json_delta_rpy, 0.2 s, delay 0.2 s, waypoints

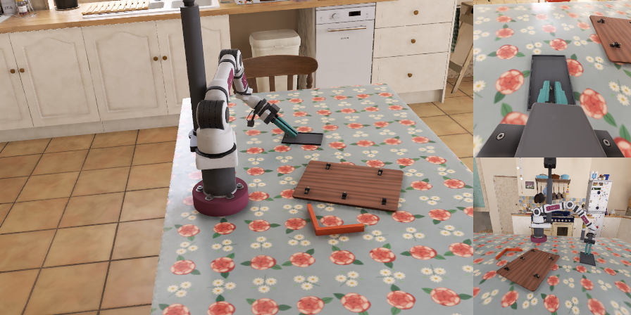R 284 407 22, 72 -33 -61, -41 -91 1, 10. Camera 45 -1306 819, 1 89 -46, 100 -4 -7

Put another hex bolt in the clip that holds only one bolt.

{"arm": {"position": {"x": 0.8, "y": 0.8, "z": -5.4}, "rotation": {"roll": 0.2, "pitch": 0.3, "yaw": 0.0}}}
